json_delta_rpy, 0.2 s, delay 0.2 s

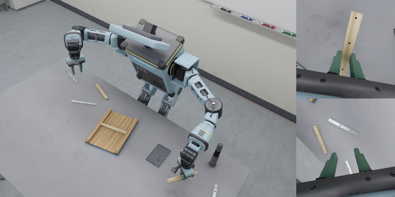R 429 -345 1032, -1 1 -100, 94 -34 -1, 42. L 517 586 842, 0 0 -100, -54 -84 0, 20. Base. Camera 1317 841 2212, -59 -40 -70, -61 79 7

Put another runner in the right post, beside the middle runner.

{"left": {"grip": 0.00}, "base": {"forward": -5.0, "left": -18.6, "turn_left": 0.0}}
